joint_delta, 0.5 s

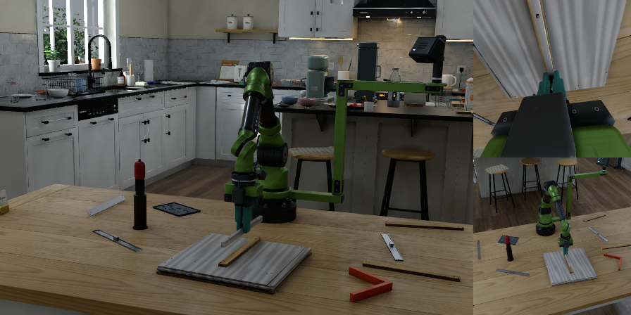R joints 2 26 8 106 -19 57 -3, 409 31 841, -1 1 -100, -8 -100 -1, 8. Camera 1947 514 1327, -93 -31 -18, -31 95 2

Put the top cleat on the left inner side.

R600543477429498533363492
